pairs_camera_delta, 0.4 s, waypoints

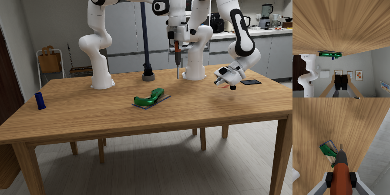R 174 -281 1150, 7 92 38, 34 33 -88, 30. L 419 -87 1240, -80 60 9, 17 36 -91, 3. Camera 519, -7 -92 -38

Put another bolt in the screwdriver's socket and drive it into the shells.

R: position x=+0 y=-1 z=+0 grip=-30 | L: position x=-159 y=+5 z=-3 rotation rx=-2.7 ry=-4.7 rz=+21.9 grip=-3
